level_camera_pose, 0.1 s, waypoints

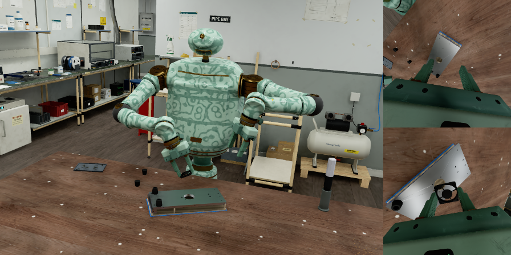R 6 608 1371, 45 88 -12, 88 -47 -12, 49. L 206 493 1358, -28 96 8, 46 21 -86, 63. Base. Camera 1515, 2 29 96, 100 -5 0
R502652593545588488588453488049 L551623590472596508546521414063 B500500500

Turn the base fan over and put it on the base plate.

R505658591517598496598484510040 L561620588497600501548503412063
